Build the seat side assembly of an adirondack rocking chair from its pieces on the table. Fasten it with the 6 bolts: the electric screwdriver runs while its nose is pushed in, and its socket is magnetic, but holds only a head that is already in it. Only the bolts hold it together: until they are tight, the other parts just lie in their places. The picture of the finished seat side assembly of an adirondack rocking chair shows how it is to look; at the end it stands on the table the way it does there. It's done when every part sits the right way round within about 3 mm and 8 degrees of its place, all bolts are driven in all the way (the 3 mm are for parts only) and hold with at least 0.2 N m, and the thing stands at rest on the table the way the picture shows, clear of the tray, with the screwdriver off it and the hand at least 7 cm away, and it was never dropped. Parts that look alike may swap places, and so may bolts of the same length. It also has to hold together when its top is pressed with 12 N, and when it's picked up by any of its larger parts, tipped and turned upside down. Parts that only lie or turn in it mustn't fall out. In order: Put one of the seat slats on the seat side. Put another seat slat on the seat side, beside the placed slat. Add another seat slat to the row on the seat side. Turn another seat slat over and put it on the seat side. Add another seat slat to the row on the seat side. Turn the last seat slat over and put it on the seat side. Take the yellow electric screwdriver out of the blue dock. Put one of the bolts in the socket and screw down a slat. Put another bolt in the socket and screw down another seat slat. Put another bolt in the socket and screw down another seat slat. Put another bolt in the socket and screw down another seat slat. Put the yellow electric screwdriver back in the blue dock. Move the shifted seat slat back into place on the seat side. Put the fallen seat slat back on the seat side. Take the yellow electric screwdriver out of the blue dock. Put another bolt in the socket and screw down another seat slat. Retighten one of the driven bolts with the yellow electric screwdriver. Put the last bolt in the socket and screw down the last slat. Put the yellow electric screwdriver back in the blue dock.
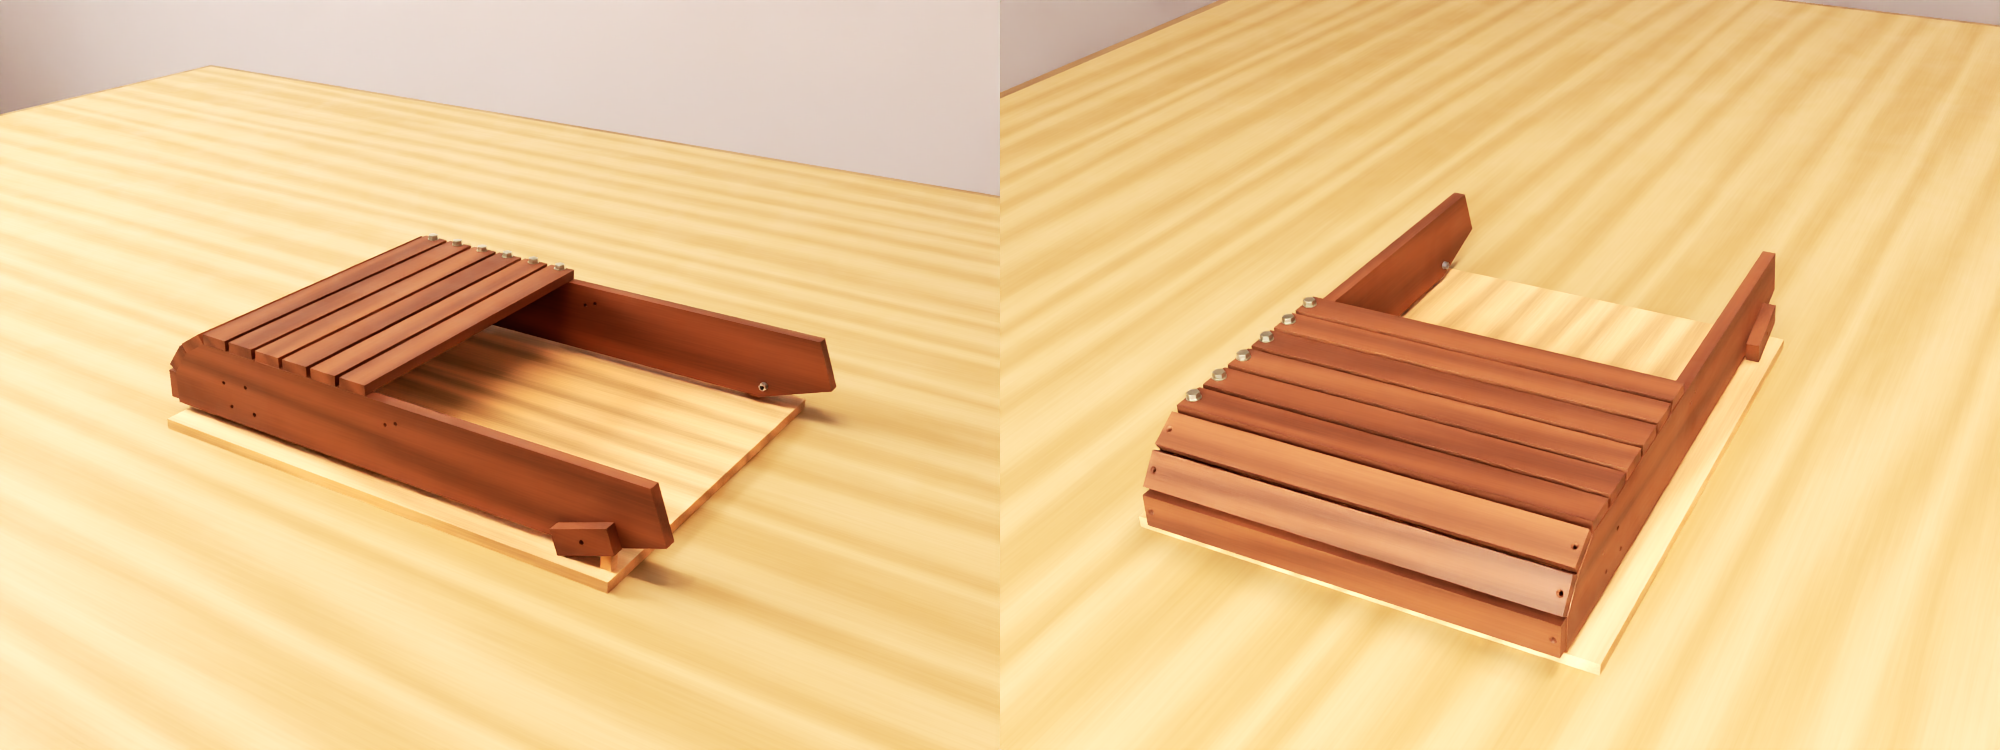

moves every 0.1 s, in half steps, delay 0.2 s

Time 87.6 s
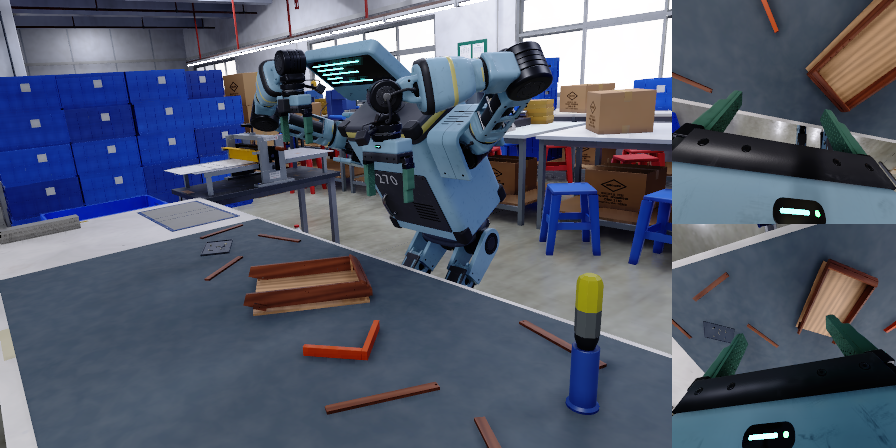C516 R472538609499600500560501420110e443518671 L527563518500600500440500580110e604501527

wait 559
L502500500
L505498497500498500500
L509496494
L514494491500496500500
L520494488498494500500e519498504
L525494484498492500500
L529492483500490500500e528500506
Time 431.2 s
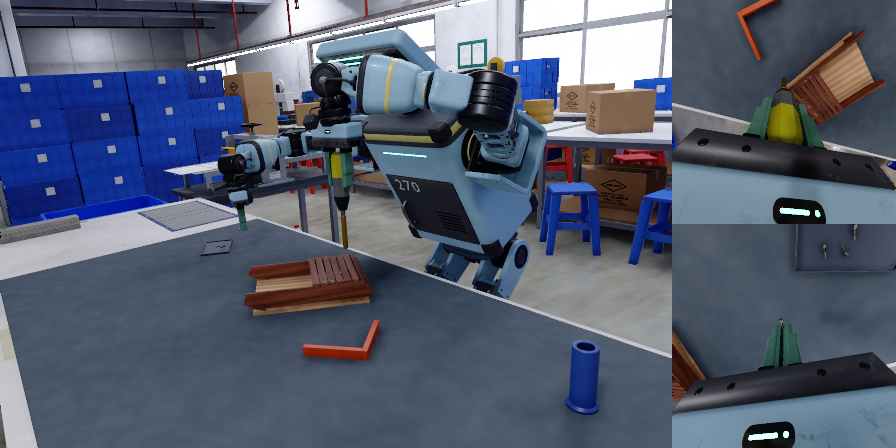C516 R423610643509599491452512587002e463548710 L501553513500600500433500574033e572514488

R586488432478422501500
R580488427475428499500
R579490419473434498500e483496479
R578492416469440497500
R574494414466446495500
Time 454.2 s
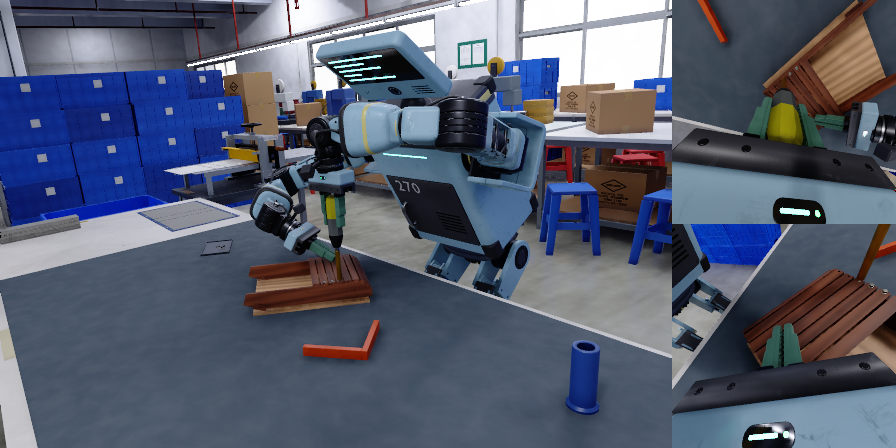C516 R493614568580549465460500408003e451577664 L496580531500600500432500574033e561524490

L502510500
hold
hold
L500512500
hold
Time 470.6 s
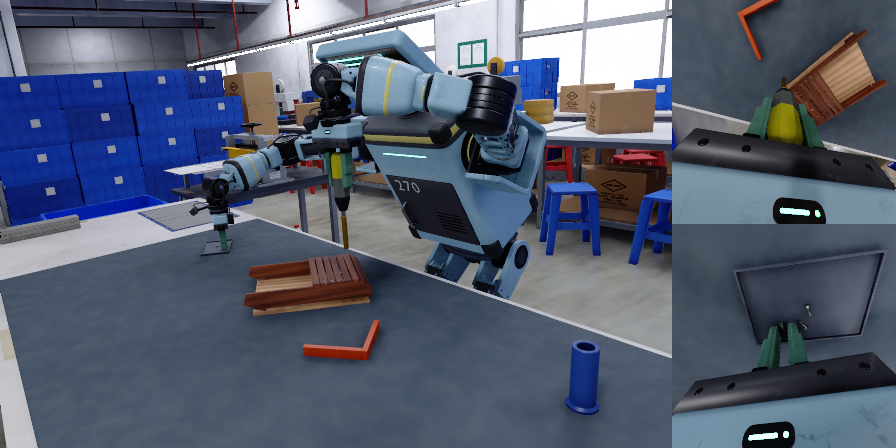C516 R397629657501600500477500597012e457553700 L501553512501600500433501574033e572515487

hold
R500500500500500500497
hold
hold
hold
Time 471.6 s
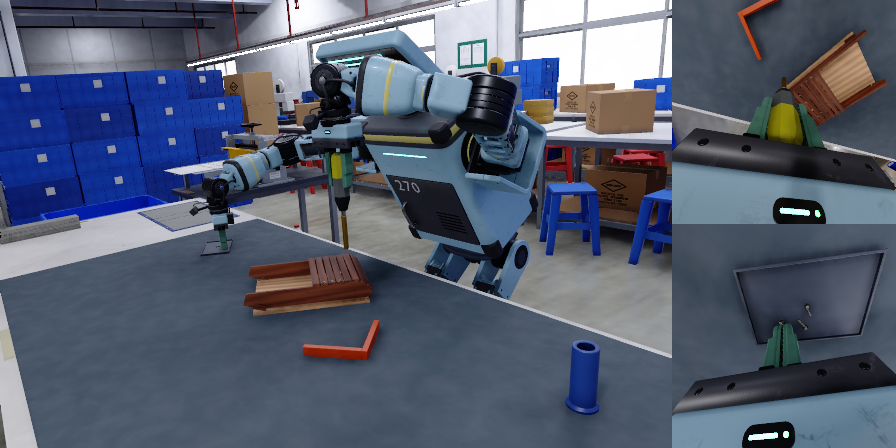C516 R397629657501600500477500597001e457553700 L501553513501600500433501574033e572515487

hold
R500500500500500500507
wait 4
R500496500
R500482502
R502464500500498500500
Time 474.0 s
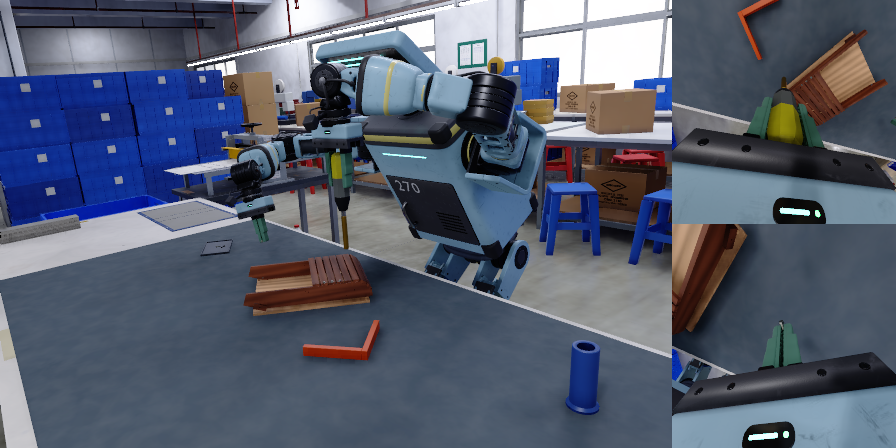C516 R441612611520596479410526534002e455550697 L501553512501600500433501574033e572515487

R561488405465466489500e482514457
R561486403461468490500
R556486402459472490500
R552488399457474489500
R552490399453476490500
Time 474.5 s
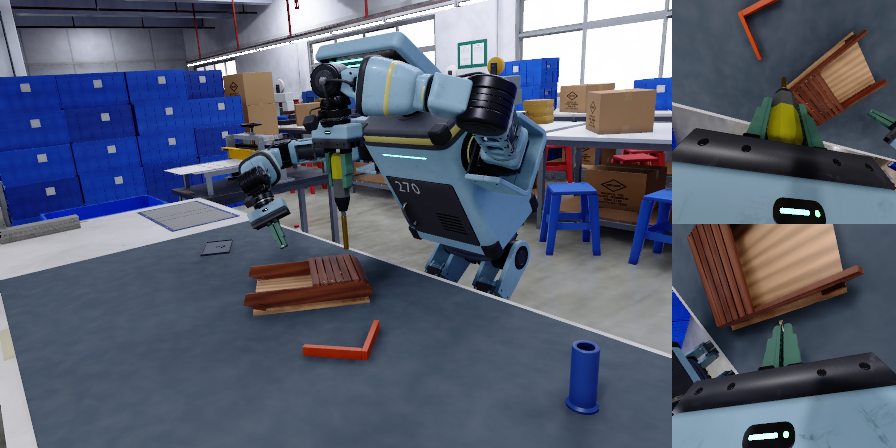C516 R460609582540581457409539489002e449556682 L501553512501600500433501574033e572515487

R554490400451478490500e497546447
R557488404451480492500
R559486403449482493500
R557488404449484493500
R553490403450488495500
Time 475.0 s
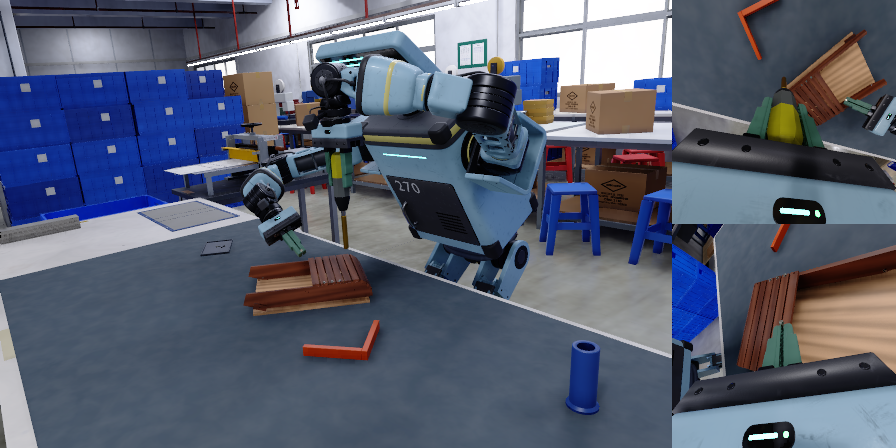C516 R474606558556556439417535456002e448566670 L501553513501600500433501574033e572515487

R551492403448490497500
R547490406448492497500
R544488413452494496500
R543492423463496498500
R544498431473498498500
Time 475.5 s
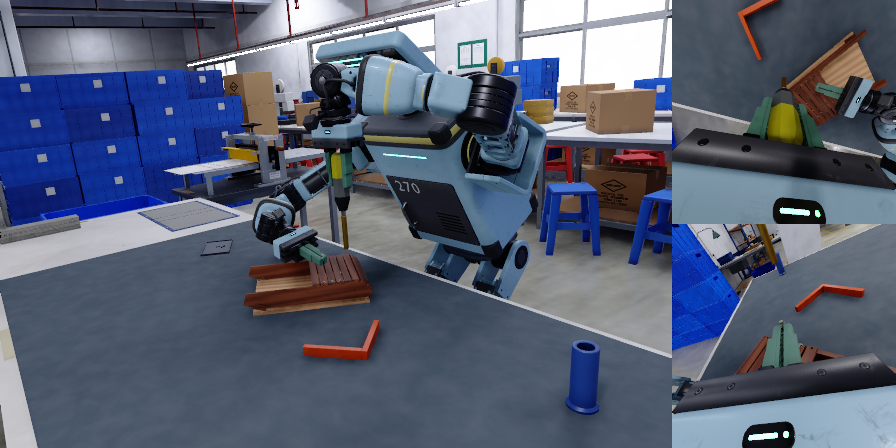C516 R489603532566520428425511435002e456588651 L501553512501600500433501574033e572515487

R544500439484500499500
R541502446492502500500e524508450
R534502460
R521502475
R510502490
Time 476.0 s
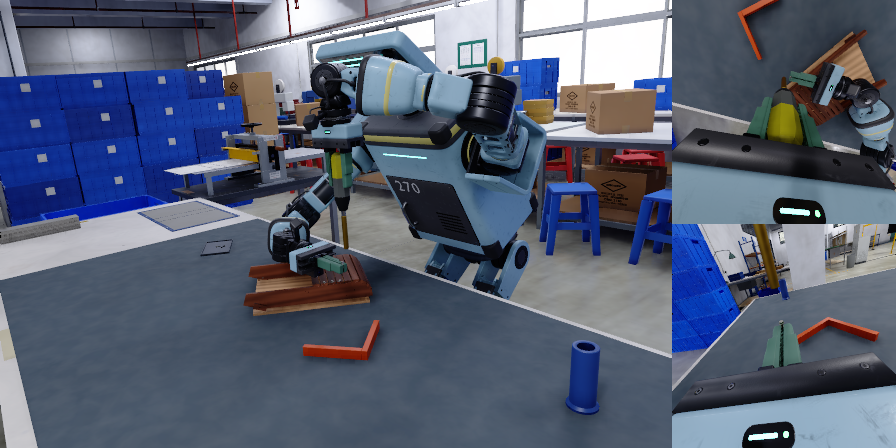C516 R500602515567505426426500433002e468599633 L501553512501600500433501574033e572515487

hold
hold
hold
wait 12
L500502500
L500512502
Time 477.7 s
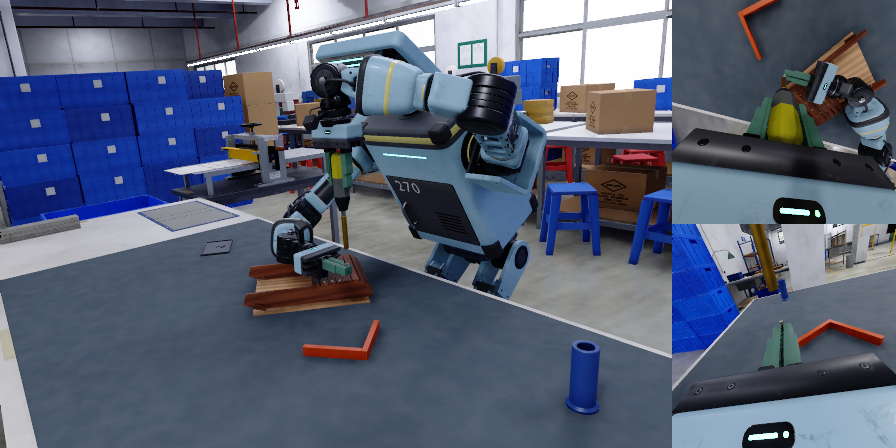C516 R502602513567505426426500433002e469599630 L501553512501600500433501574033e572515487

L500524502
L500530502
L502532502
L502524502
L500514500
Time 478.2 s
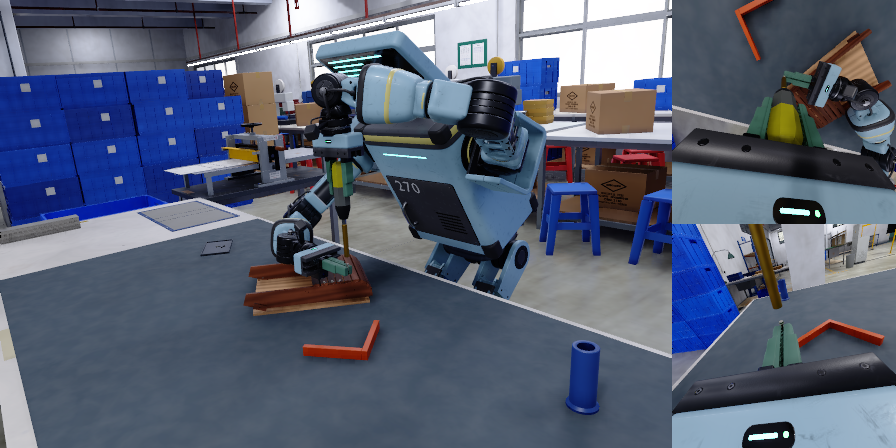C516 R502602513567505426426500433002e469599630 L501560513501600500433501574033e572518486

R500498500 L500506500
L500504500
hold
L500502500
L498504500
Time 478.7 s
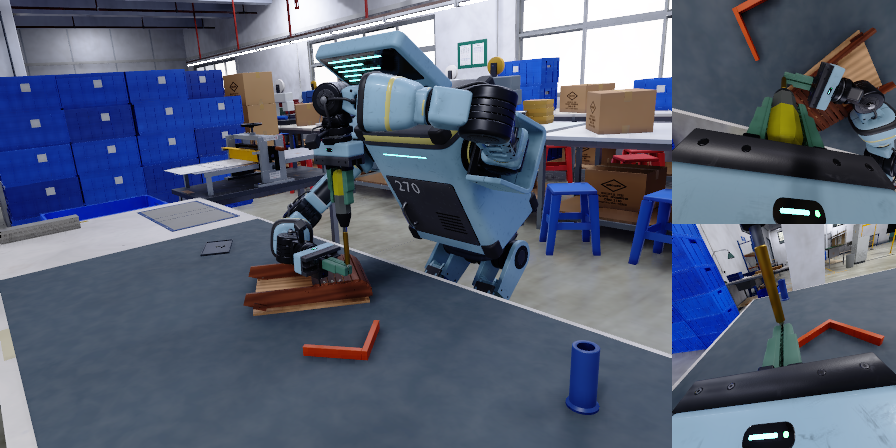C516 R502602512567505426426500433002e469598630 L501562513501600500433501574033e572520485

L498506500
L500510500
L500514500
R502494500498500498507 L502514500
L502516500
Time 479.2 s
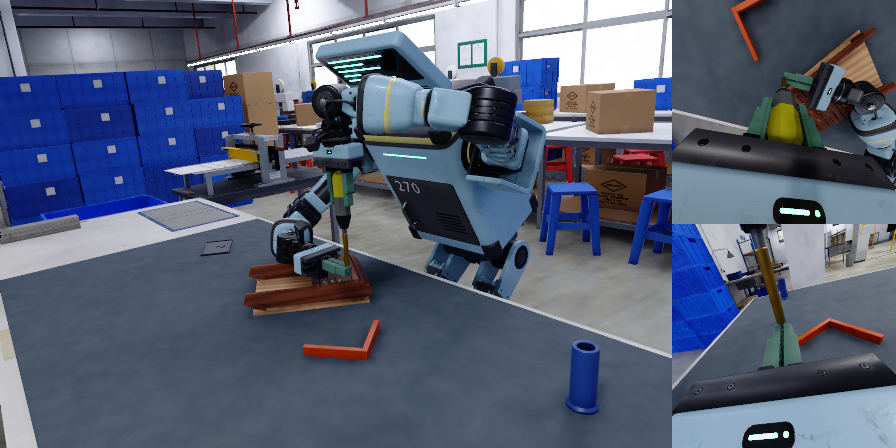C516 R502603513567506426426500433003e469598630 L501564513501600500433500574033e572520485

L502510500e502498500
L502504500500500500500
L502498500
L502496500
L500496500
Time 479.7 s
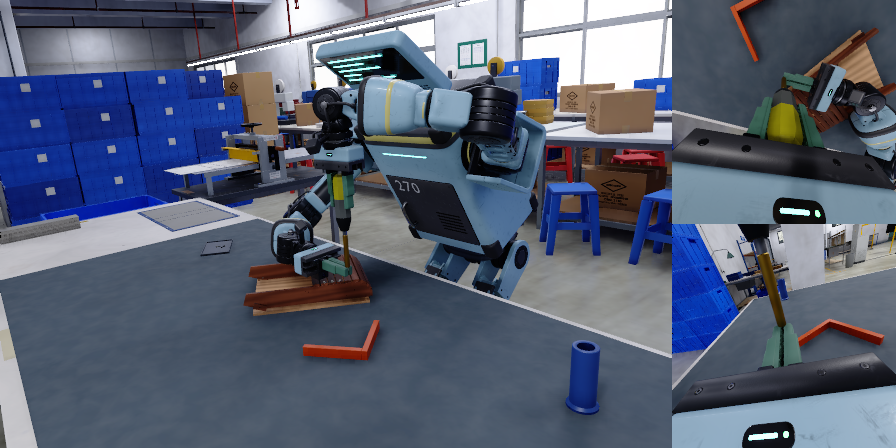C516 R502602512567505426426500433003e469598630 L501565513500600500433501574033e572520485

L500500500
hold
hold
hold
hold
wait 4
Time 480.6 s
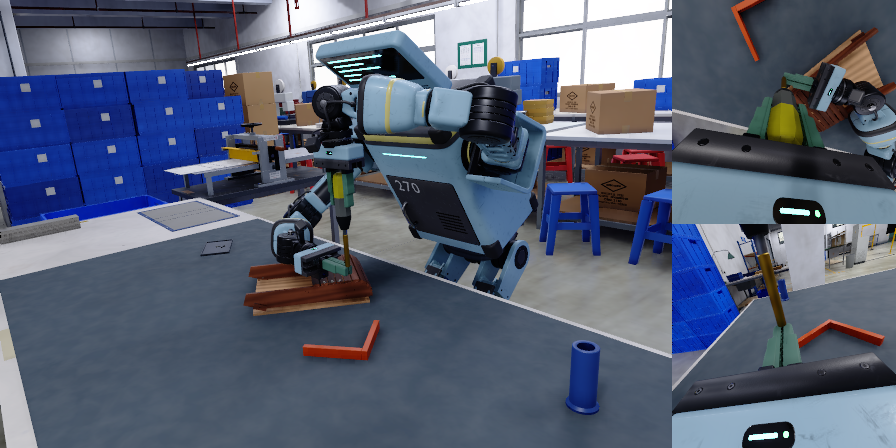C516 R502602512567505426426500433002e469598630 L501564513501600500433501574033e572520485

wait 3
R500500500500500500514
R500500500500500500510
hold
hold
R498498502 L500498502
R495498507 L500492502
R488496513 L502486500
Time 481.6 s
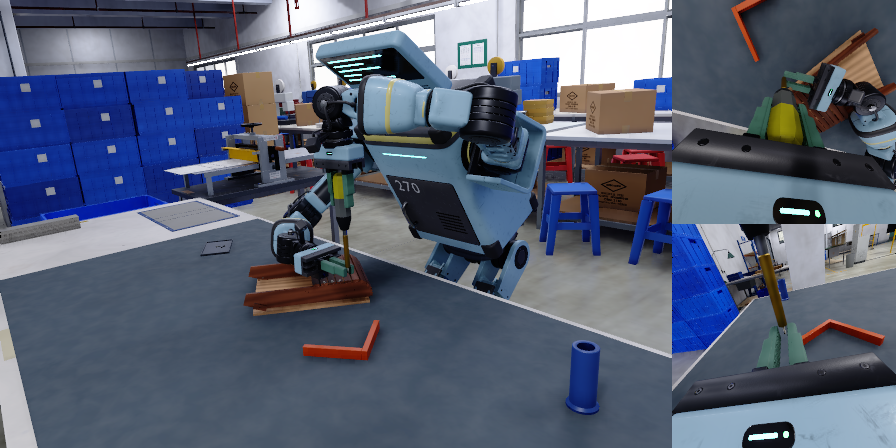C516 R502602512567506426426500433012e469598630 L501564513501600500433501574033e572520485

R482498522 L500476500
R478500531 L498468502
R478502531 L497478513
R483500534500498502500 L495496526
R493502553504494507500 L494518546
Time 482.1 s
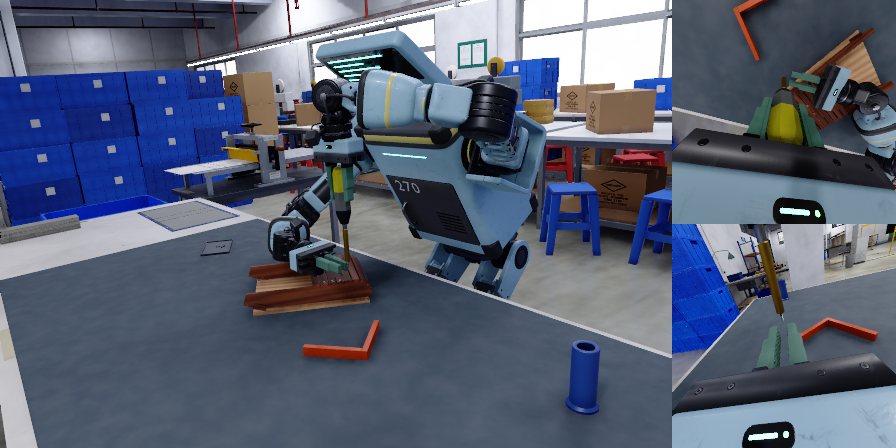C516 R499602517567505426426500433012e467598635 L501560513501600500433501574033e572518486

R502504575508492510503 L495536560e478502511
R508504592509490514500 L494544569
R508504601510488516497 L495544562500500502500
R508502603512486516500 L498540537
R510504602514484515497 L503532512
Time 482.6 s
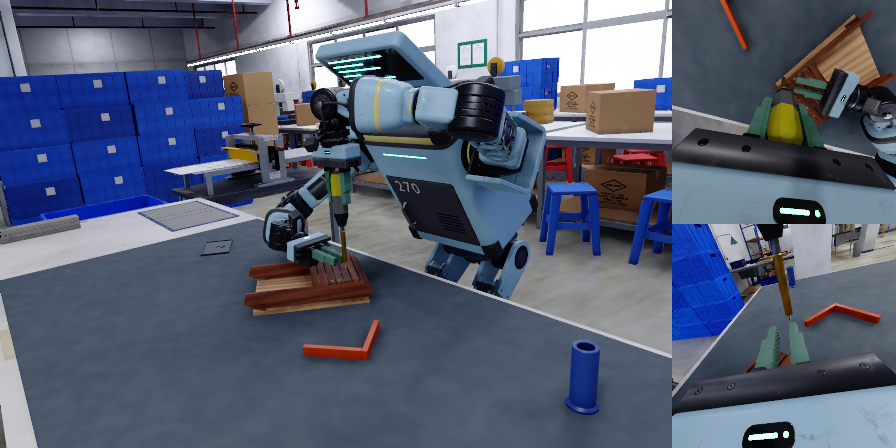C516 R497602537570516430430497429015e459593654 L500567528501600499433501574033e565519489

R508508603514480519500e478452566 L503516503
R506514601517472523500
R503524579522464526500
R501532551524462524500
R501532524516474515500
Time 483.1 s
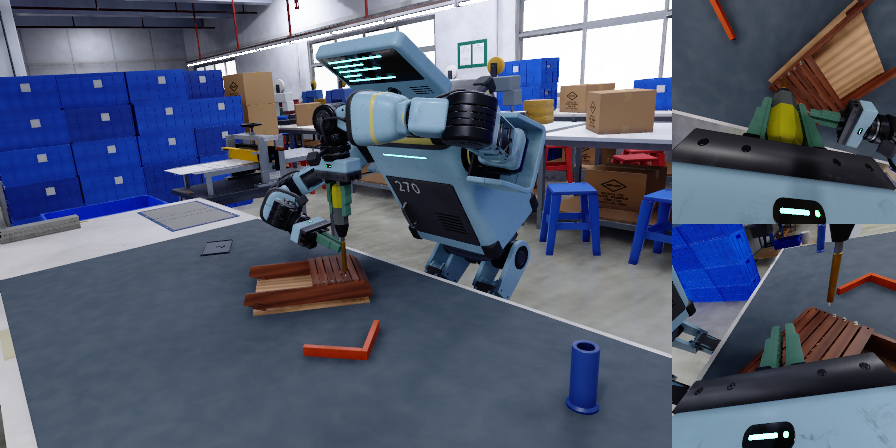C516 R499604562576535445443496418006e454584669 L500573531500600500433500574033e564522489

R502526510508488507504
R503516503503496503504
R500504500500498502497
hold
R500500500
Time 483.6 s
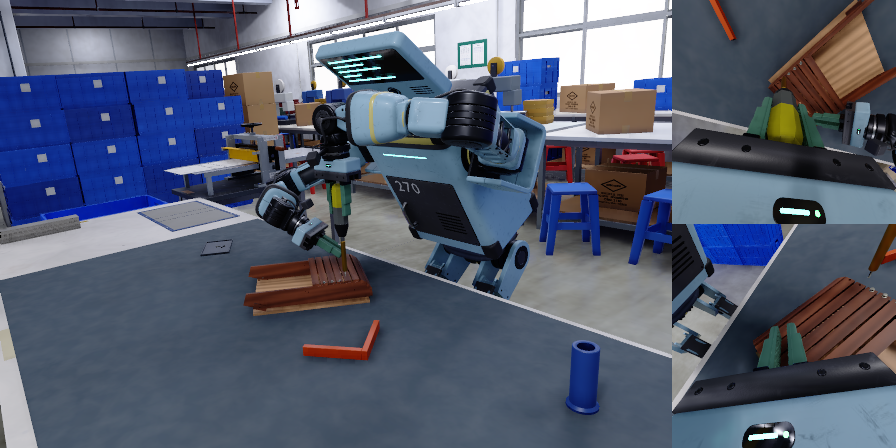C516 R499611569579550465459500409010e452581666 L500573531500600500433500574033e564522489

hold
L500498500
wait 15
L502500502
L505502503
L505504503
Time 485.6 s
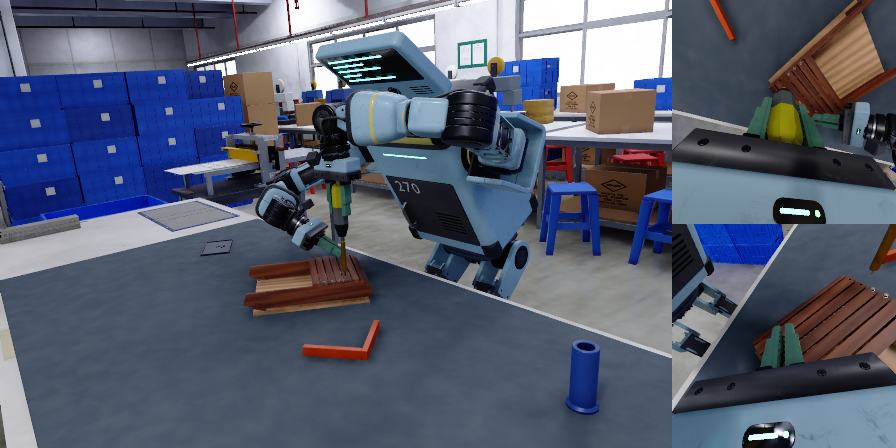C516 R499611569579550466460500408005e452581665 L500573531500600500433500574033e564522489

L505502503
L503502503
L503502503
L503502503
L502502502
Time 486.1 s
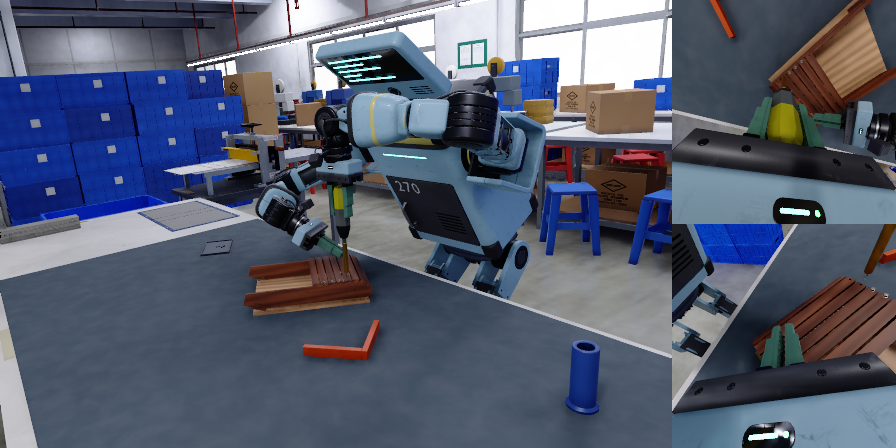C516 R499611569579550466460500408005e452581665 L501575532500600500433500574033e565522488

L500502500
L500504500
L500504500
L500502500
L500500500
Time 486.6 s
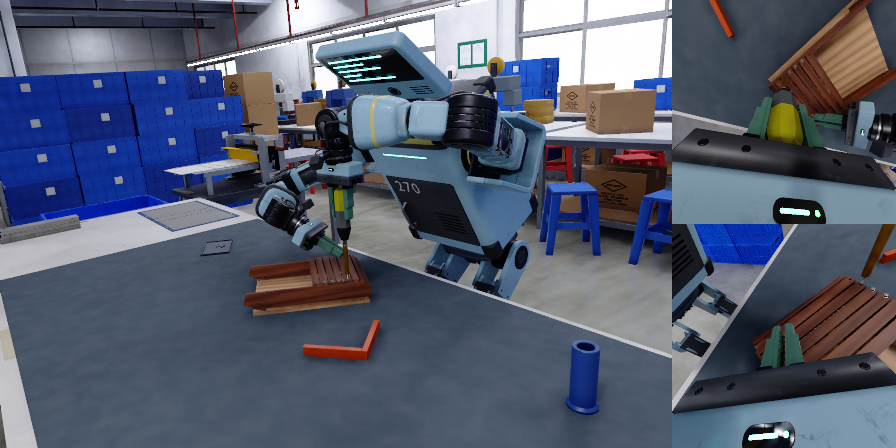C516 R499611569579550466460500408005e452581665 L501576532500600500433500574033e564523488

L502500500
L502502500
L500502500
hold
L500500500
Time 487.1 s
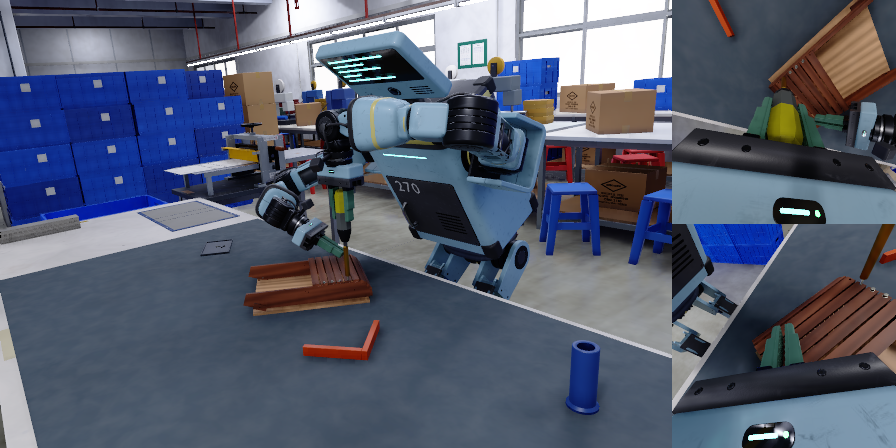C516 R499611569579550466460500408005e452581665 L501577532500600500433500574033e564523488

L500502500
L500504500e500496502
L500502500
L502500502
hold
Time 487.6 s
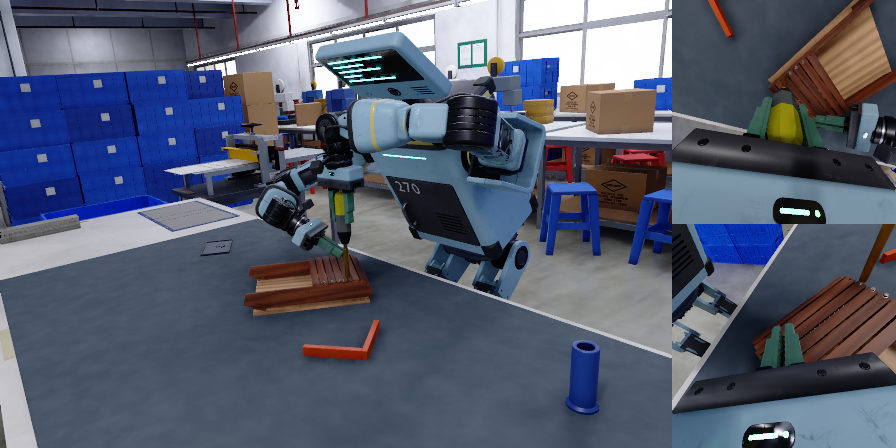C516 R499612569579550466460500408005e452581665 L501578532500600500433500574033e564523488

L500500500
L498502500
L500498500
L500498500
hold
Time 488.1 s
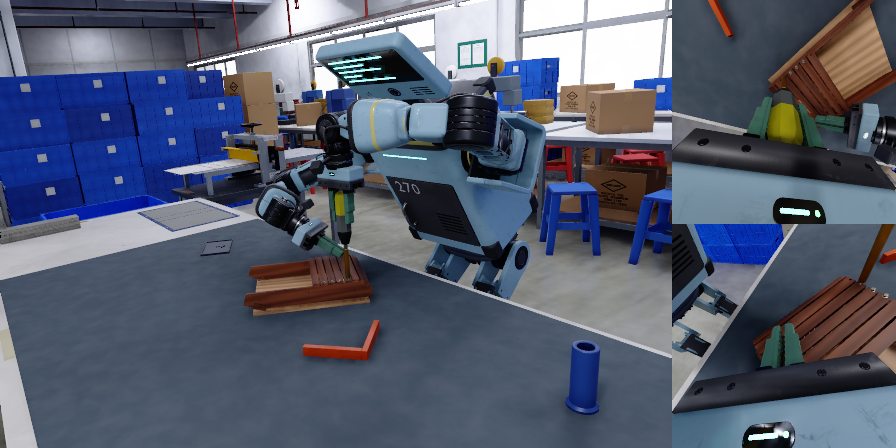C516 R499611569579550466460500408005e452581665 L501578532500600500433500574033e564523488

hold
hold
hold
hold
hold
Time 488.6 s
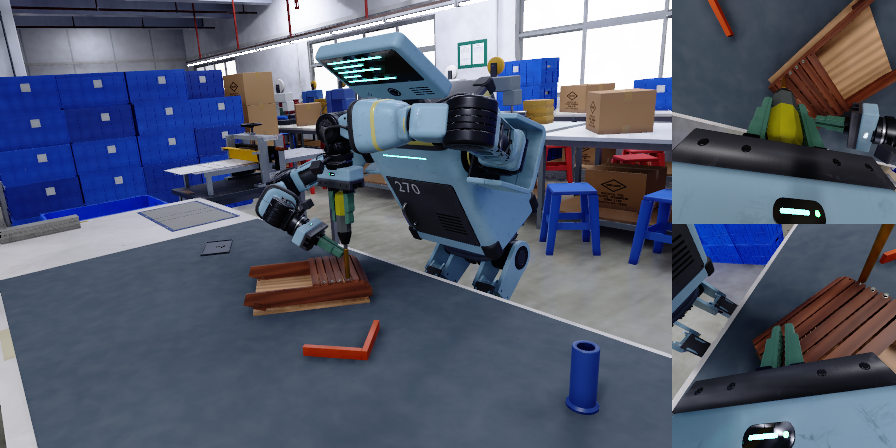C516 R499611569579550466460500408005e452581665 L501578532500600500433500574033e565523488

hold
hold
hold
L500500500
L500502500
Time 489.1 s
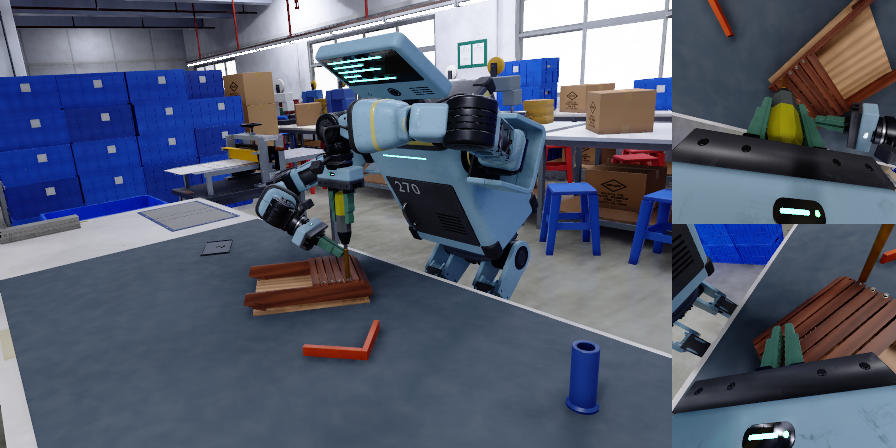C516 R499611569579550466460500408005e452581665 L501578532500600500433500574033e565523488

L498502500
hold
hold
L502504500
hold
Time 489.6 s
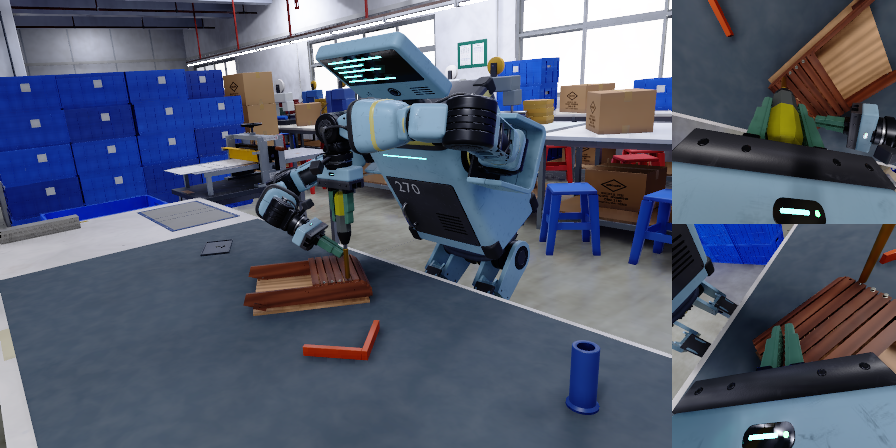C516 R499611569579550466460500408005e452581665 L501578532500600500433500574033e564523488

hold
hold
hold
hold
hold
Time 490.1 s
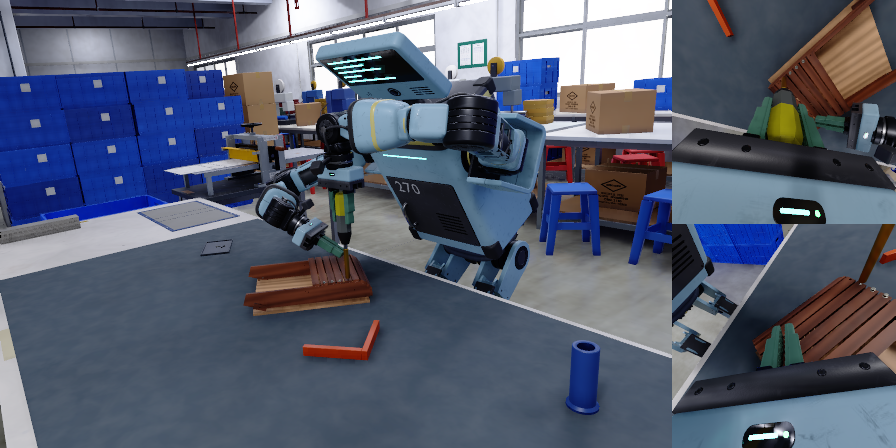C516 R499611569579550466460500408005e452581665 L501579532500600500433500574033e565523488

hold
hold
R498502498 L500500500
R495506497
R497508497
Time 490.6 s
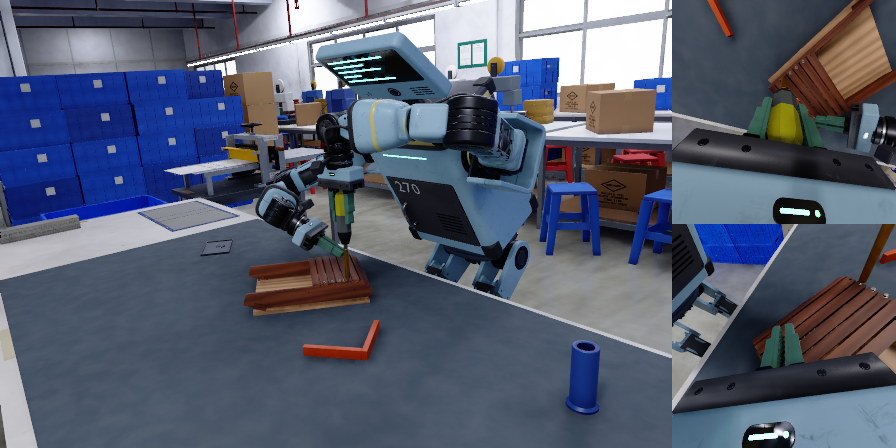C516 R499611569579550466460500408005e452581665 L501579532500600500433500574033e565523488

R499508496 L500502498
R500506498
R500504500
R500504500 L500502500
R500504500
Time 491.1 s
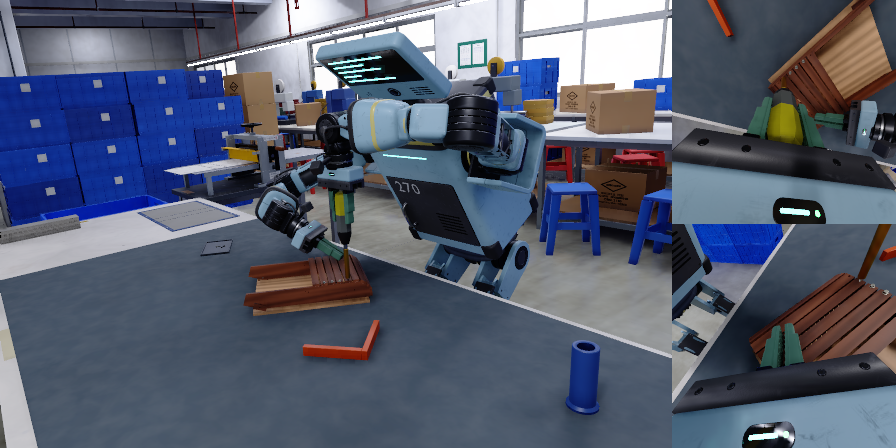C516 R499613569579550466460500408005e453582665 L501578532500600500433500574033e565523488

R500504500
hold
R500506500500500500500
hold
hold
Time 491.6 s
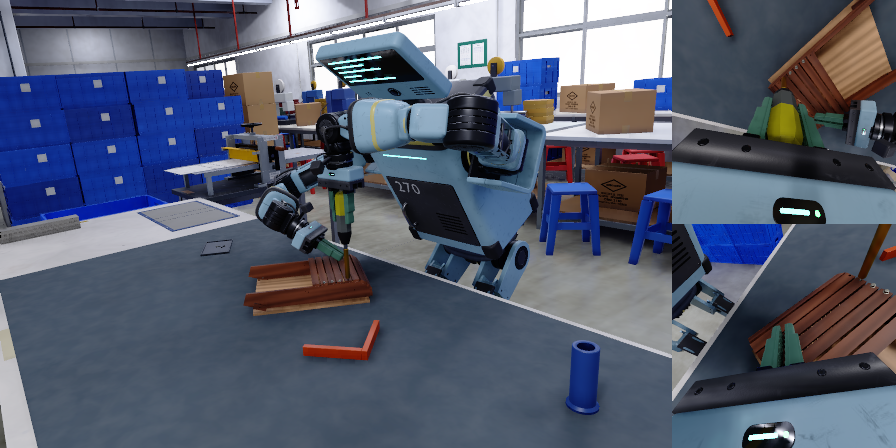C516 R499614569579550465460500408005e453582665 L501578532500600500433500574033e565523488

hold
hold
hold
hold
hold
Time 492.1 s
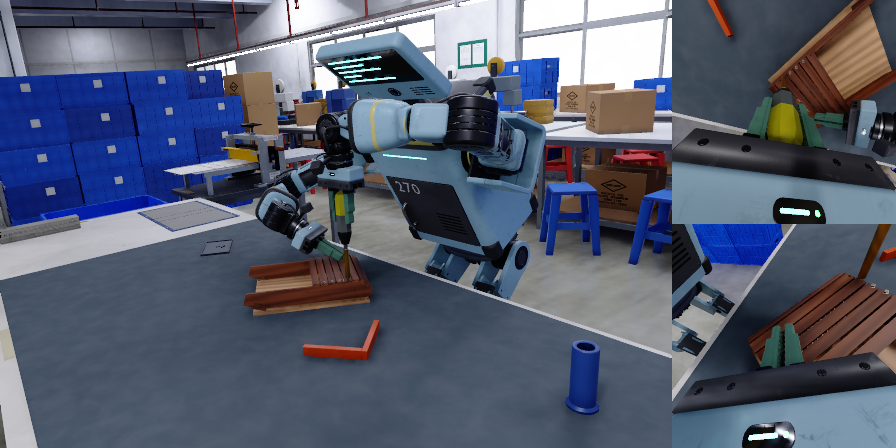C516 R499614569580550465460500408005e453582665 L501578532500600500433500574033e565523488

hold
hold
hold
hold
hold
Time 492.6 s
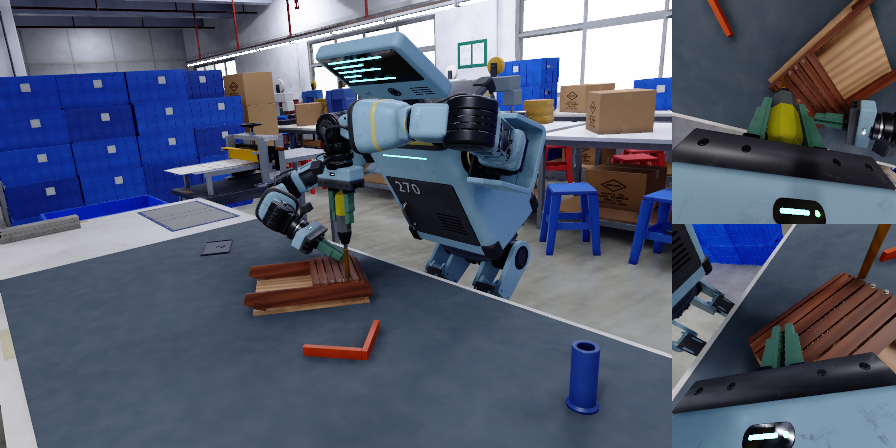C516 R499614569580550465460500408005e453582665 L501578532500600500433500574033e565523488

hold
hold
hold
hold
hold
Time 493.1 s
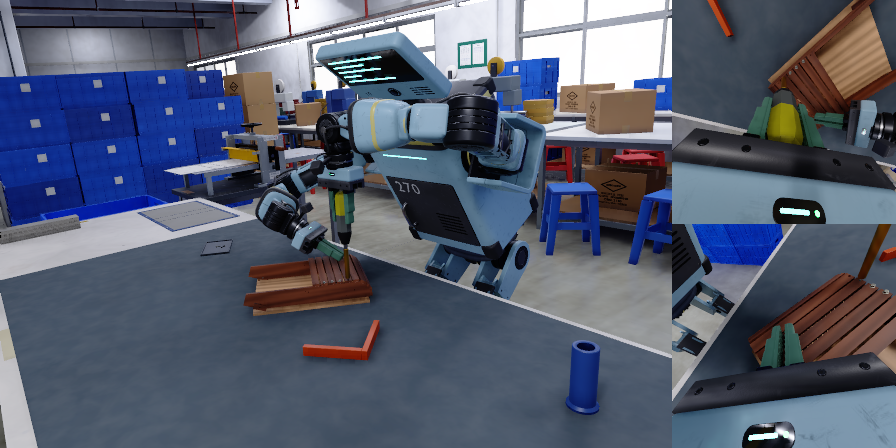C516 R499614569580550465460500408005e453582665 L501578532500600500433500574033e565523488

hold
hold
hold
hold
hold
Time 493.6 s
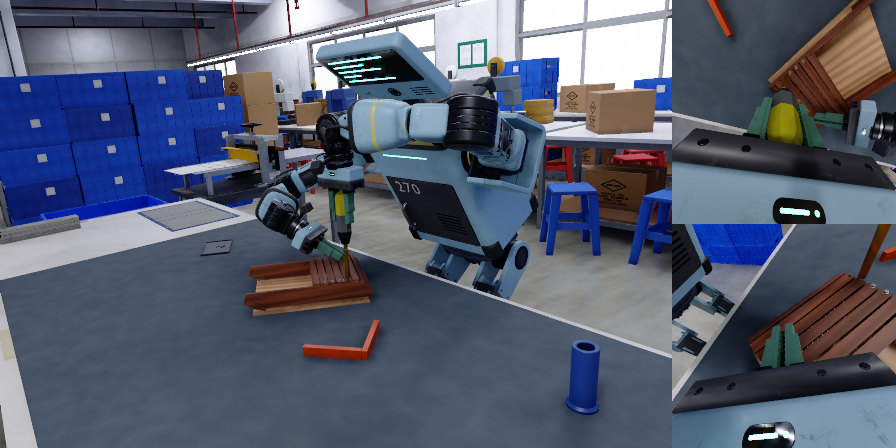C516 R499614569580550465460500408005e453582665 L501578532500600500433500574033e565523488

hold
hold
hold
hold
hold
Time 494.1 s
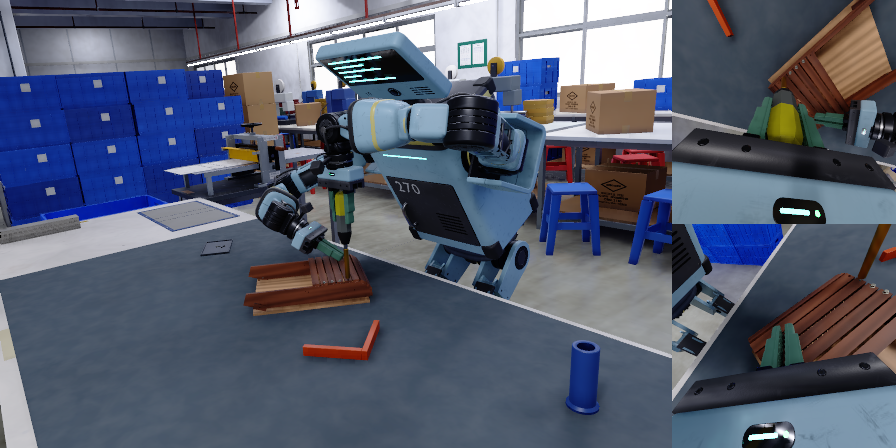C516 R499614569580550465460500408005e453582665 L501578532500600500433500574033e565523488

hold
L500504500
L500506500
L500508500
L500510500
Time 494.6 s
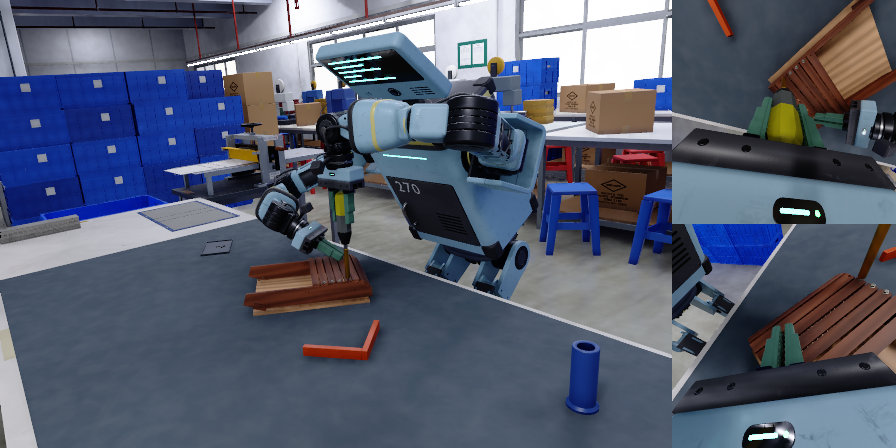C516 R499614569580550465460500408005e453582665 L501579532500600500433500574033e565523488

L500510500
L500510500
L500510498500498498500
L500510498
L502510498500500498500
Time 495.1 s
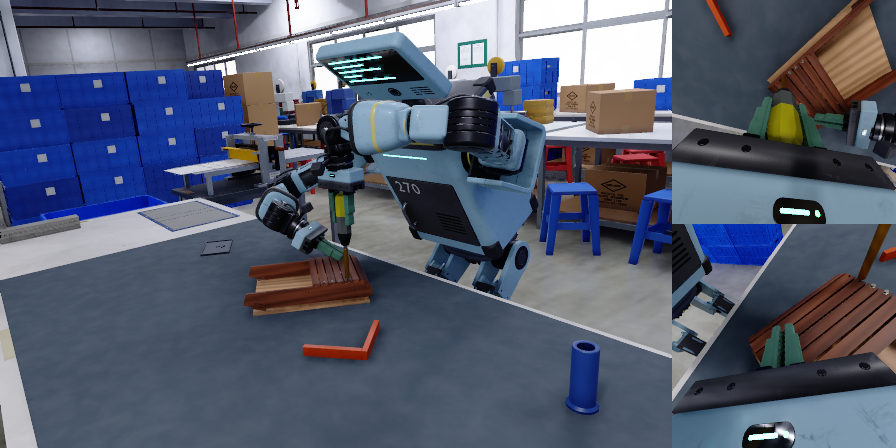C516 R499614569579550465460500408005e453582665 L501579532499600500433500574033e564524488

hold
L499510496
hold
L498510498
hold
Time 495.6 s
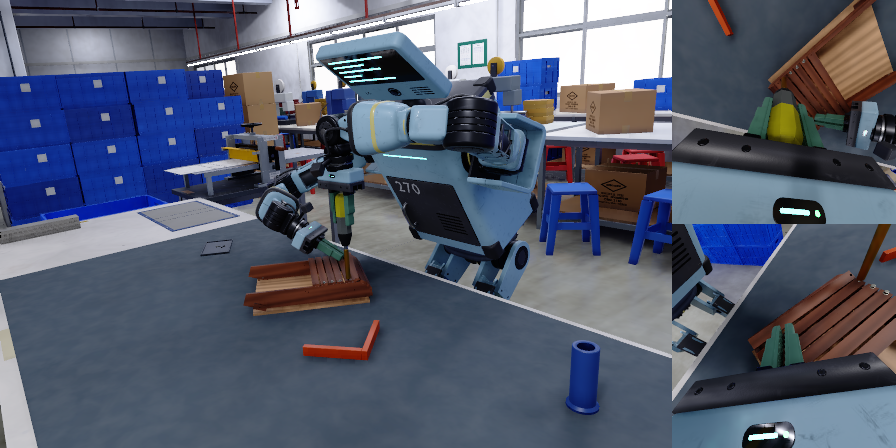C516 R499613569580549465460500408005e453582665 L501580532500600500433500574033e564524488

hold
R500502500 L500508500
hold
L502508498
hold
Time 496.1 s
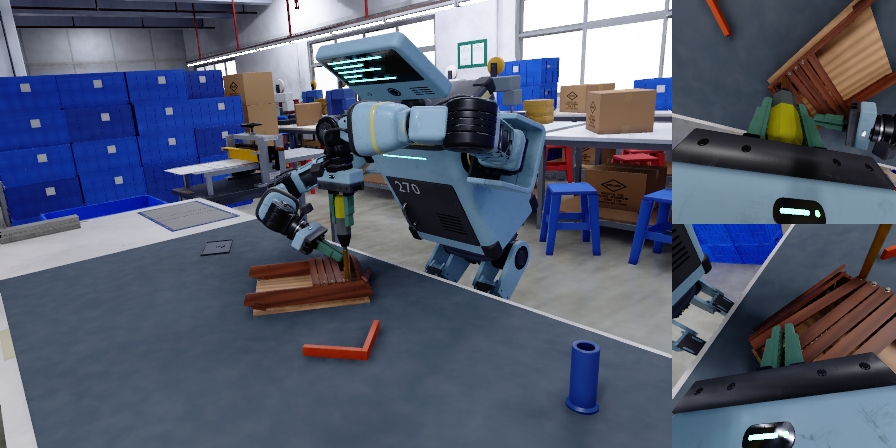C516 R499614569579550465460500408005e453582665 L501580532500600500433500574033e564524488

L500510502
hold
L502512498
L502512498
hold
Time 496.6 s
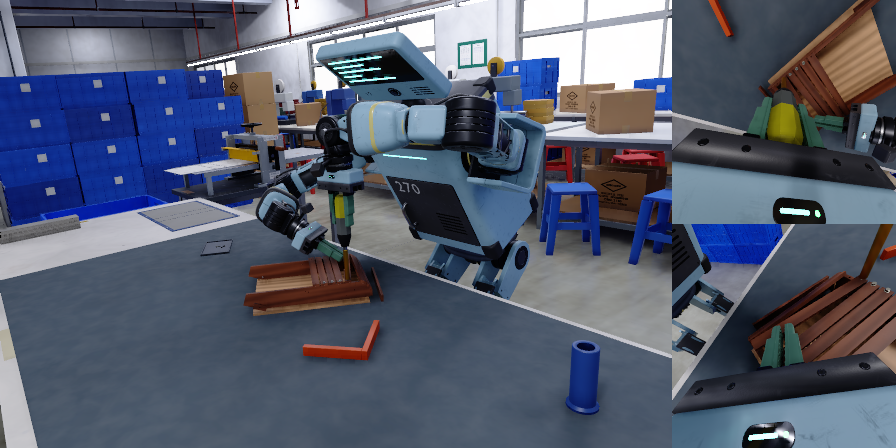C516 R499614569579550465460500408005e453582665 L501580532499600498432501573033e564524488

L498512500
hold
L502514502
hold
hold
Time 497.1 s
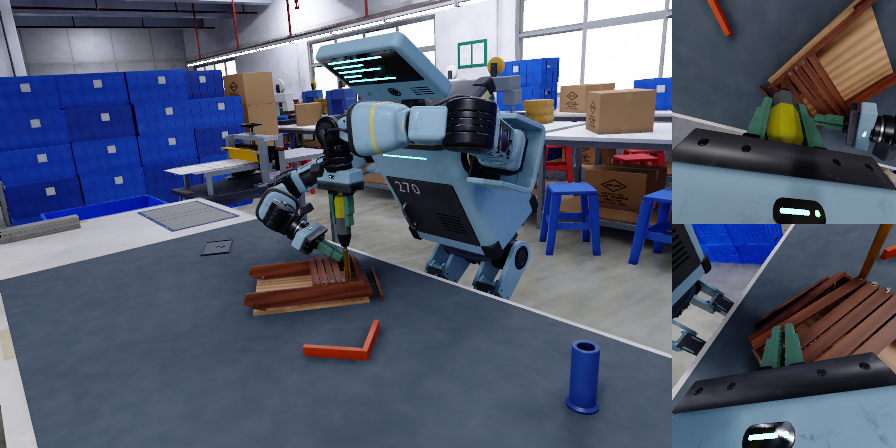C516 R499614569579550465460500408005e453582665 L501580532500600500433500574034e564524488

hold
L502514500
hold
hold
L502514498
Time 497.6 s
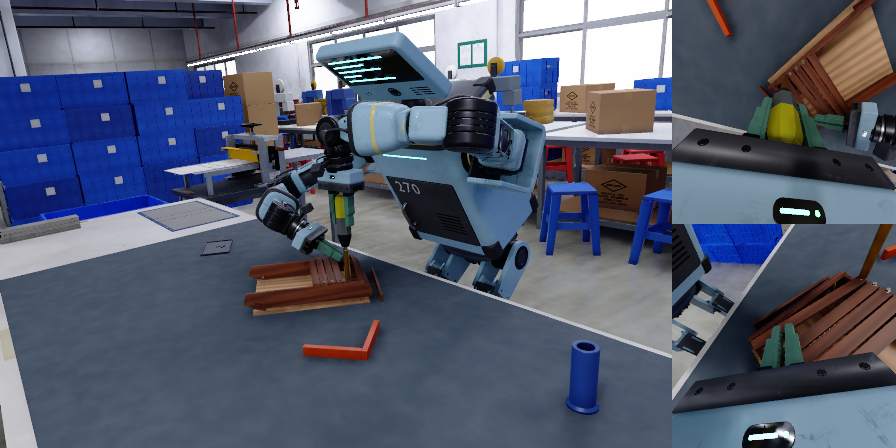C516 R499614569579550465460500408005e453582665 L501580532500600499433500574034e564524488

hold
hold
L500514498
hold
hold
